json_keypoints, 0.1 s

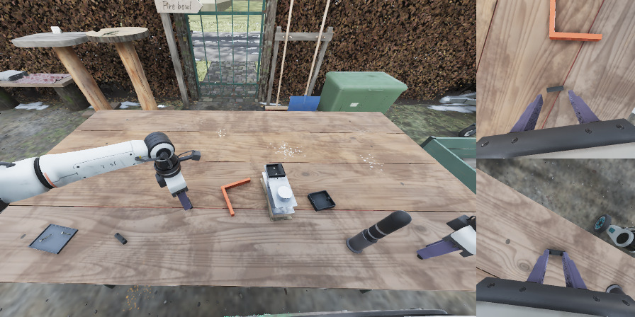R 261 -605 26, 0 0 -100, -29 96 0, 34. L 470 183 52, 0 0 -100, -87 -49 0, 66. Base. Head -3 46. Camera 150 -4 589, 69 -4 -72, -5 -100 0
{"right": {"points": [260.3, -604.9, 146.0, 268.3, -630.7, 26.0, 252.8, -579.1, 26.0]}, "left": {"points": [470.3, 182.9, 171.7, 432.5, 162.1, 51.7, 508.1, 204.2, 51.8]}, "base": [0.0, 0.0, 0.000], "head": [-0.051, 0.804]}

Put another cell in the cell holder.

{"right": {"points": [250.6, -607.4, 144.0, 258.6, -633.4, 24.0, 243.0, -581.6, 24.0]}, "left": {"points": [470.5, 182.7, 171.8, 432.6, 161.9, 51.8, 508.2, 204.0, 51.9]}, "head": [-0.048, 0.805]}
